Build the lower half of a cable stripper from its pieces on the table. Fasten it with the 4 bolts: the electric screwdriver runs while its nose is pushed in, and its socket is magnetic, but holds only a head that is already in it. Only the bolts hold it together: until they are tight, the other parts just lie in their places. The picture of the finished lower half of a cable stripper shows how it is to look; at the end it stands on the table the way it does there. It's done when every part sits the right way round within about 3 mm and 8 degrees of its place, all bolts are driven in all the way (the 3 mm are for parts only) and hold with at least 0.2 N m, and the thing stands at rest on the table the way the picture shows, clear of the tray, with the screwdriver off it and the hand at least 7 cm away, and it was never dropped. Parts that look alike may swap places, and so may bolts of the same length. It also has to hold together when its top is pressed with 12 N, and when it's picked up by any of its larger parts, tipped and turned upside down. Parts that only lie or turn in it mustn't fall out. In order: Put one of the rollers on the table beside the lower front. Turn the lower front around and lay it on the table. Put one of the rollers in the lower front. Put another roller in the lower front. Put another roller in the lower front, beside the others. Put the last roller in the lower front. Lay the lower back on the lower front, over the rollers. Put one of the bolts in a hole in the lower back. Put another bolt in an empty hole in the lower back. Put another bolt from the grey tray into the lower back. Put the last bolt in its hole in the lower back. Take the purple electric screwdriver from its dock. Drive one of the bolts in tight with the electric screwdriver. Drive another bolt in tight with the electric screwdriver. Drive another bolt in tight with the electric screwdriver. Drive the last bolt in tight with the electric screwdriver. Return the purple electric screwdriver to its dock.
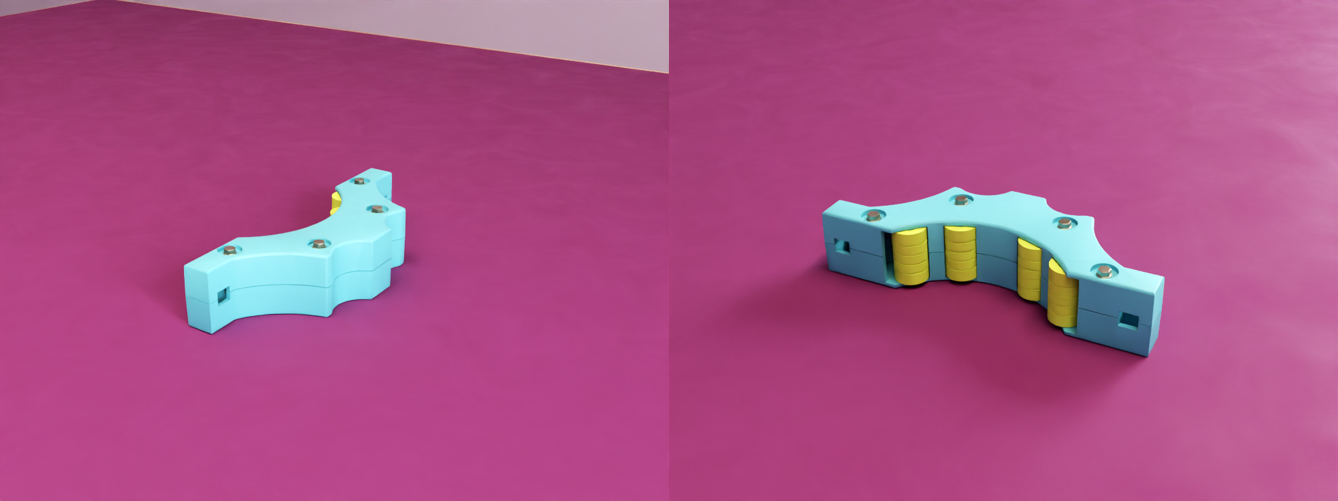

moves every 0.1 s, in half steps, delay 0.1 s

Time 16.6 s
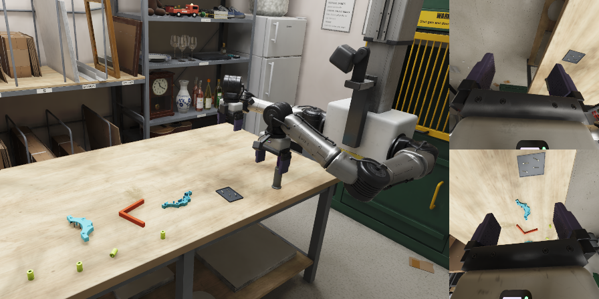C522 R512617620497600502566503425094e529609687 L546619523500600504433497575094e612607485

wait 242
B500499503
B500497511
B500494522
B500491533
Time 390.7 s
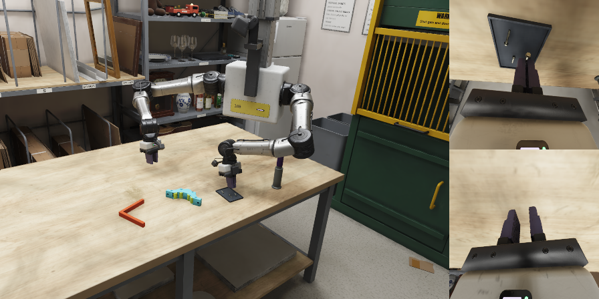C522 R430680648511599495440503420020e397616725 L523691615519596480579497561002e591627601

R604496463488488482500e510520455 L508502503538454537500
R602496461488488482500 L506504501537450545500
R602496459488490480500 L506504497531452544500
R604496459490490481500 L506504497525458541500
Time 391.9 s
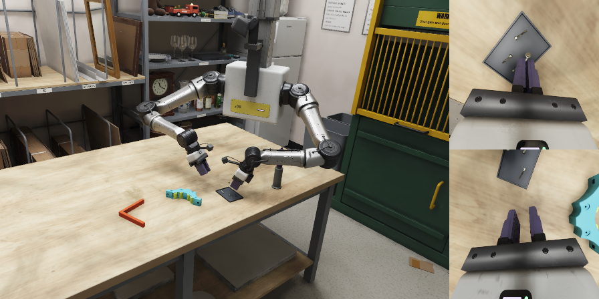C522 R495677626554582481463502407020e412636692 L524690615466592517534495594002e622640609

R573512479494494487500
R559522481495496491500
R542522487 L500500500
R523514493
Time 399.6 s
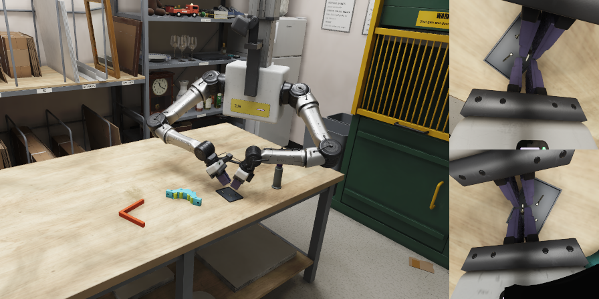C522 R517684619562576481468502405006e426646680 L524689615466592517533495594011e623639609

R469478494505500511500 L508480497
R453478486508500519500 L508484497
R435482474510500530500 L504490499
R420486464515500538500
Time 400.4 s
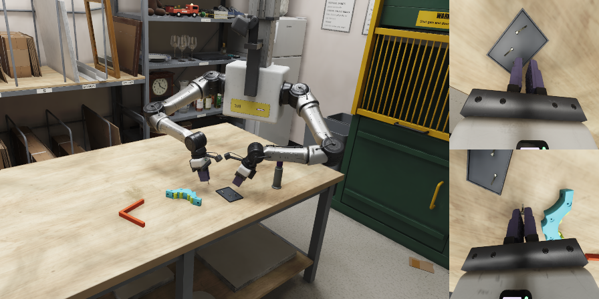C522 R491677607523597495467503406006e423629671 L526685614466592517533495594011e625637608

R433508469512500534500
R452518478509500525500
R475522487504500515500
R491518493
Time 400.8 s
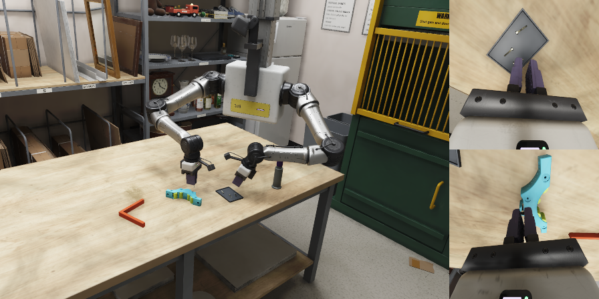C522 R478680601501600504466504406006e427623664 L526685614466592517533495594011e625637608

R500512498
hold
hold
R500500500
hold
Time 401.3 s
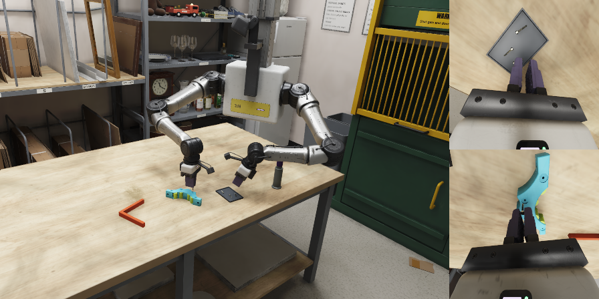C522 R478682601500600503466503406006e428624664 L526685614466592517533495594011e625637608

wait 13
R500500498
R499504496
R499506494
R501508494502500498500
R501510496
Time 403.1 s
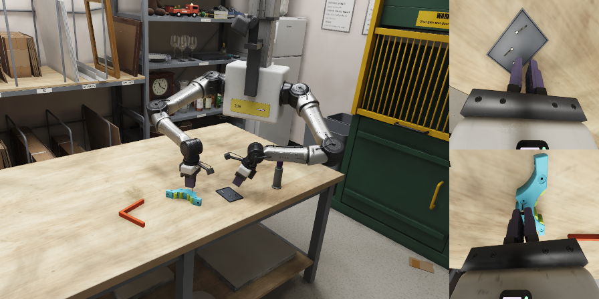C522 R478682600500600503466503406006e428624663 L526685614466592517533495594011e625637608

hold
R500504500
hold
hold
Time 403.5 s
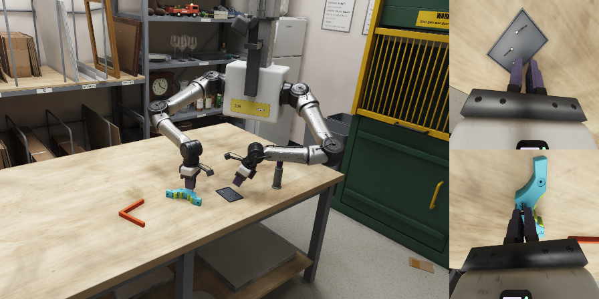C522 R478684599501600504466504406006e429625663 L526685614466592517533495594011e625637608

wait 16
R500502500
R498502500
R498502502
R500502500
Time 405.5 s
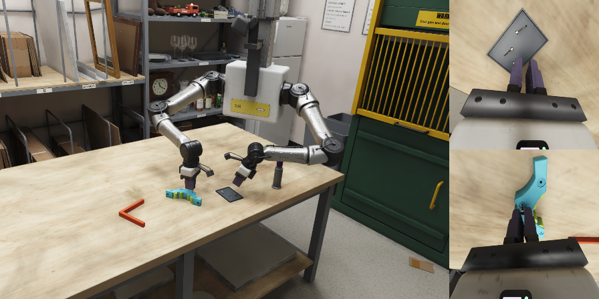C522 R478684599501600504467505406006e429625663 L526685614466592517533495594011e625637608

R502504498
hold
R500502502
hold
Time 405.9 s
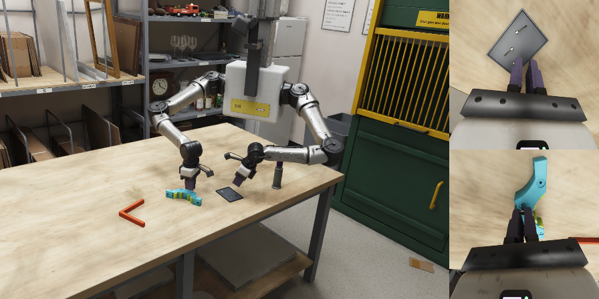C522 R478685599501600504466505406006e430625663 L526685614466592517533495594011e625637608

R500504500
R500502500
hold
R500502502
hold
R500502500
hold
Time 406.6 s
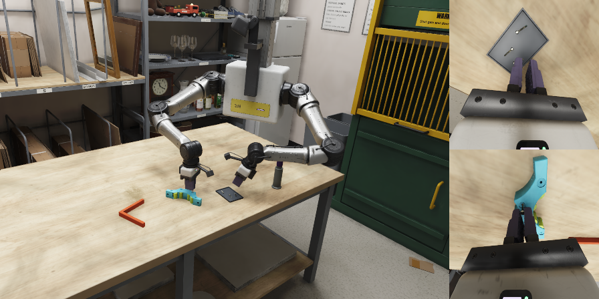C522 R478685599501600504466505406006e429625663 L526685614466592517533495594011e625637608

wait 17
R500500500
R500498500
R500496500
hold
hold
hold
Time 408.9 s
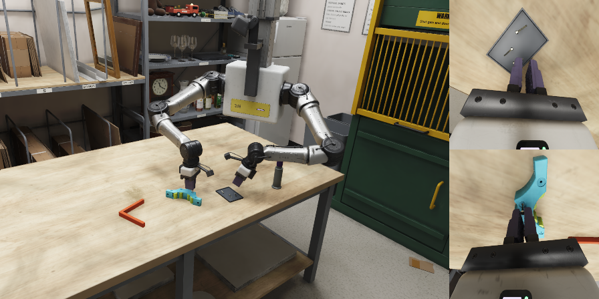C522 R478684599501600504466504406006e429625663 L526685614466592517533495594011e625637608

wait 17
R500502502
hold
R500504500
hold
R502502498
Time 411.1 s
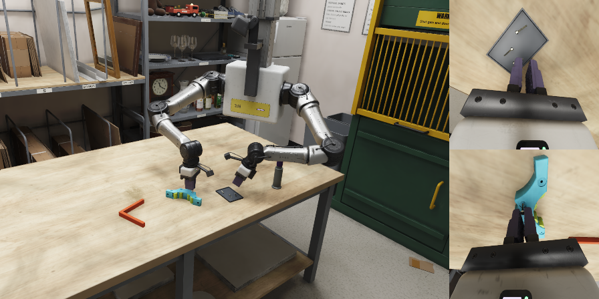C522 R478684599501600504466505406006e429625663 L526685614466592517533495594011e625637608

R502502500
R500502500
hold
hold
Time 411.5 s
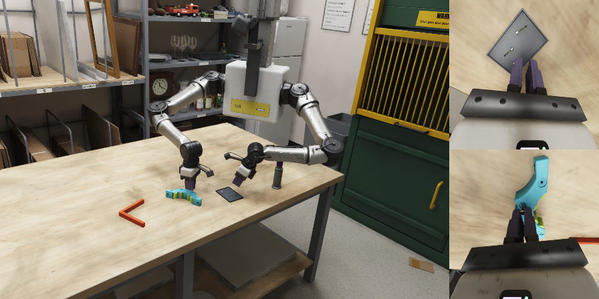C522 R478685599501600504466505406006e429625663 L526685614466592517533495594011e625637608

R502502500
hold
R500502500
hold
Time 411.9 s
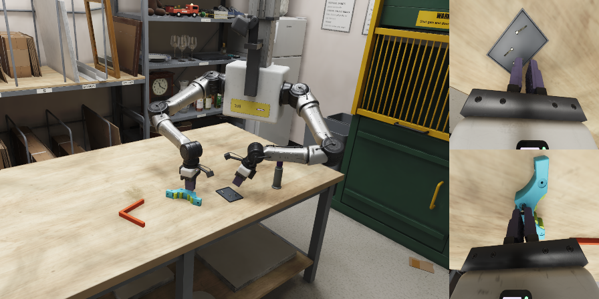C522 R478685600501600504466504406006e429625663 L526685614466592517533495594011e625637608

hold
hold
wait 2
Re501512504
hold
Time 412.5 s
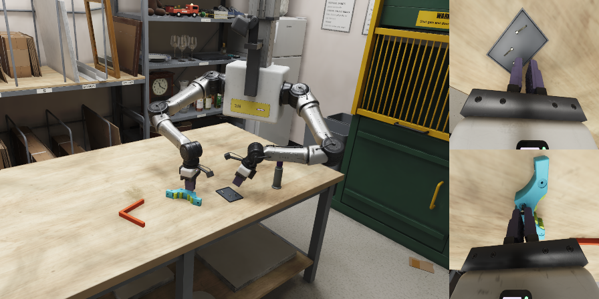C522 R478685599501600504466504406006e429625663 L526685614466592517533495594011e625637608

hold
hold
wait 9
R500504500
R500506498
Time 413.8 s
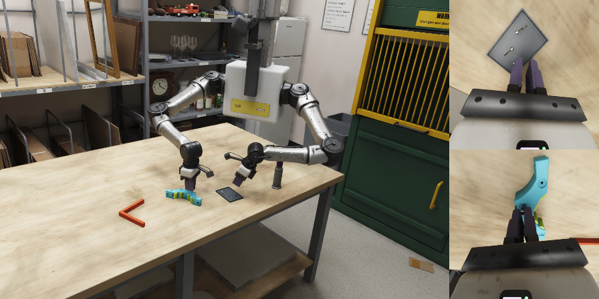C522 R478685599501600504466504406006e430627663 L526685614466592517533495594011e625637608

R500508500
R502508500
R502508500
R500508498
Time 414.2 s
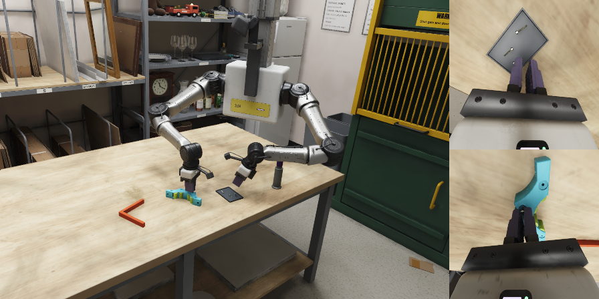C522 R478687599501600504466505406006e430628663 L526685614466592517533495594011e625637608

R500508498
R500506500
hold
hold
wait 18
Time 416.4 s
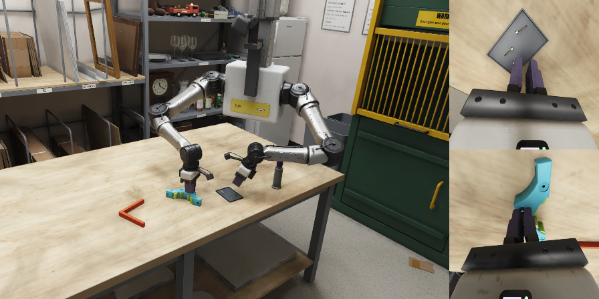C522 R478688599501600504467505406006e430628663 L526685614466592517533495594011e625637608

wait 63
R500504500500500500515
R500504500500500500507
hold
hold
hold
hold
L500500500500500500516
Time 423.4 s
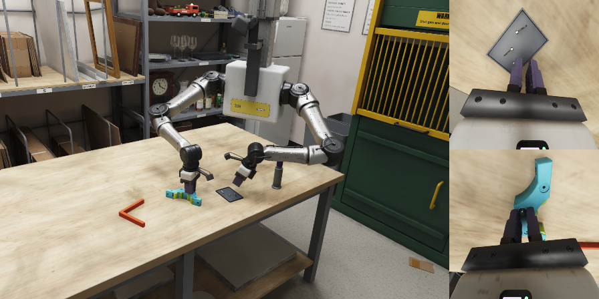C522 R478689599501600504467505406013e431629663 L526685614466592517533495594011e625637608

R500494500 L500500498499506496500
R500488498 L499498496497514490500
R494478499 L495498489492526483500
R487472504 L494498483483538472500e443466473
